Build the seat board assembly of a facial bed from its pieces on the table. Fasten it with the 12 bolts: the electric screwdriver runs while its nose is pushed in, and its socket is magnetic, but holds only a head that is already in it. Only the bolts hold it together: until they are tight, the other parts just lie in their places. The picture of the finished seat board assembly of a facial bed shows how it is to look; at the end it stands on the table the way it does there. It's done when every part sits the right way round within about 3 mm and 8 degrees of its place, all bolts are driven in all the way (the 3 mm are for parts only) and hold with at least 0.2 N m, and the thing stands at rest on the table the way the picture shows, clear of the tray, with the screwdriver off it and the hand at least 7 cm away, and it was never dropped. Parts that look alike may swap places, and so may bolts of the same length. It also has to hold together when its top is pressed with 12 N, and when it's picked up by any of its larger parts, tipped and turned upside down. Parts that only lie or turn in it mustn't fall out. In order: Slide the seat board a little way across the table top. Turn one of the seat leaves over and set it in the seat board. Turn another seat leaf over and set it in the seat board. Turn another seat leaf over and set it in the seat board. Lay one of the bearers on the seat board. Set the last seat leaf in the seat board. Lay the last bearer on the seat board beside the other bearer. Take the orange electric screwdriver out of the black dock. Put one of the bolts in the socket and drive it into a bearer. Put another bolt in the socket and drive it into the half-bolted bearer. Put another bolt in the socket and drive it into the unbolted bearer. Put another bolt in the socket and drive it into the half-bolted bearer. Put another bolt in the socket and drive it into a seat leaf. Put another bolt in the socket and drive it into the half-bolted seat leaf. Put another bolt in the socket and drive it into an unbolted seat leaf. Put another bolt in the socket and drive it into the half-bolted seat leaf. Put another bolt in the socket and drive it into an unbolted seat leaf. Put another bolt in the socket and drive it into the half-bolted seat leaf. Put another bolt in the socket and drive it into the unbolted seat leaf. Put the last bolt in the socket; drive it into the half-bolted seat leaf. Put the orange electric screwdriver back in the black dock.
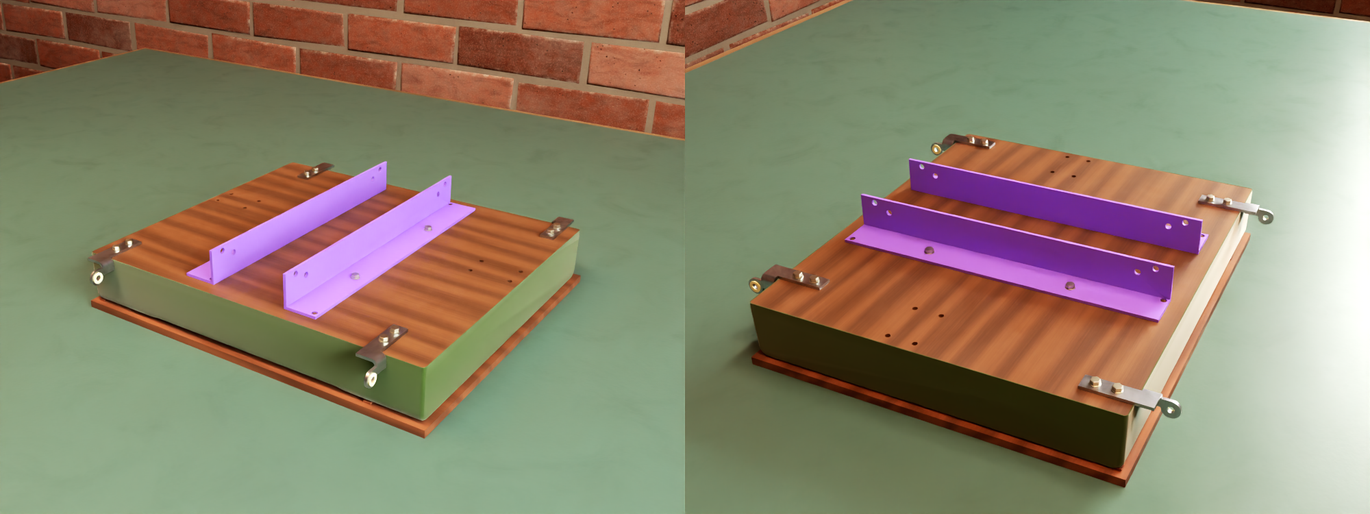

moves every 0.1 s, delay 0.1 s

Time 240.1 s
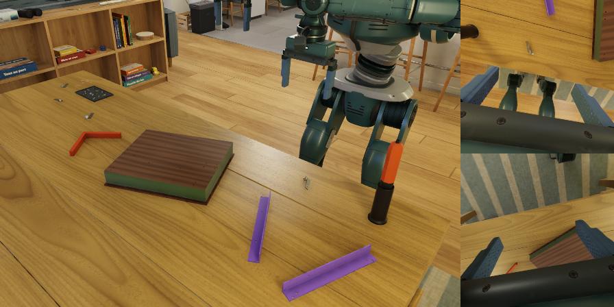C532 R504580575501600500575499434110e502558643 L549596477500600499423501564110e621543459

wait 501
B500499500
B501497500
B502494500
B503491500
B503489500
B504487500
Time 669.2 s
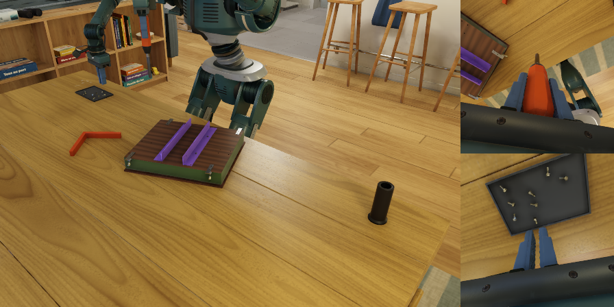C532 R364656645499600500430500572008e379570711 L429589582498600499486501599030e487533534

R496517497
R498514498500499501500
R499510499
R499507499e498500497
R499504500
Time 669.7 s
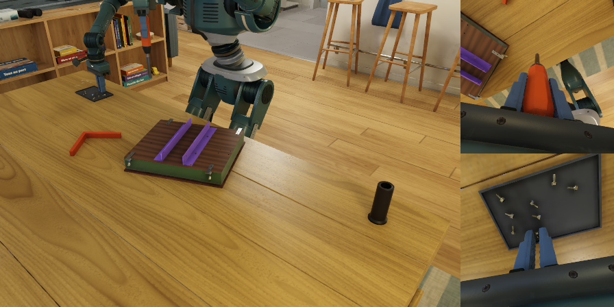C532 R362664643499600500429499570008e378576708 L429589582498600499486501599030e487533534

hold
R501501500
hold
R500500500500500500497
hold
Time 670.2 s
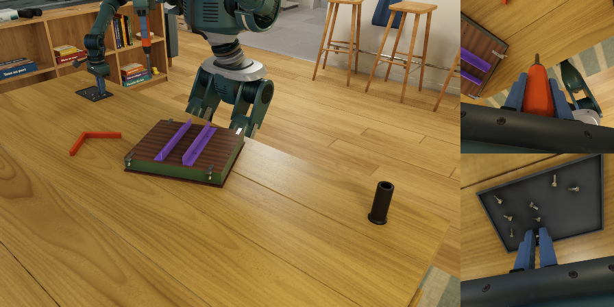C532 R362665643499600500429499570008e377575707 L429589582498600499486501599030e487533534

R500500500500500500497
hold
hold
R500500500500500500497
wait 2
R499500500
R498500501
R496499502
R493499503
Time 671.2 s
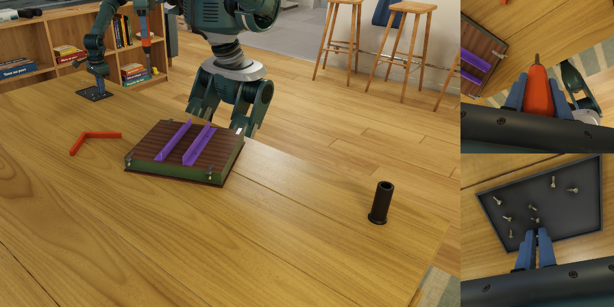C532 R361665644499600500429499570006e377575707 L429589582498600499486501599030e487533534

R490500504
R487500505
R486500505
R486500506
R489500505
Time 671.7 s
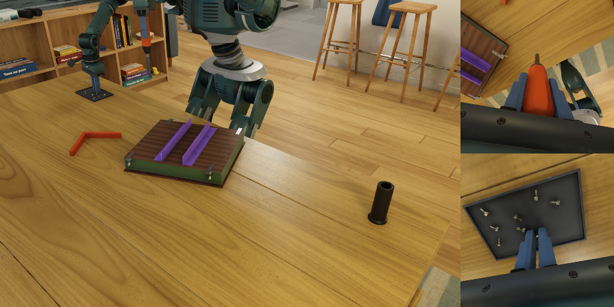C532 R355665646499600500429499570006e377575708 L429589582498600499486501599030e487533534

R492499503
R496499501500500500505
R499500500
hold
R500500500
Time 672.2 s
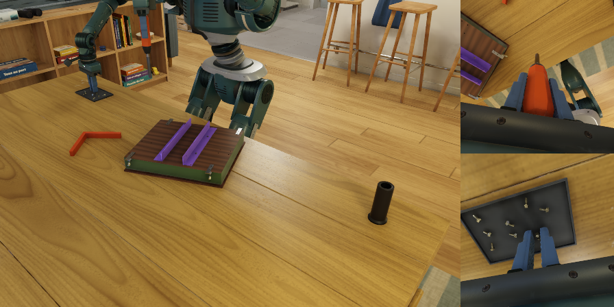C532 R352665647499600500429499570011e377575708 L429589582498600499486501599030e487533534

R500497500
R500493500
R502487502
R504480504
R504480505
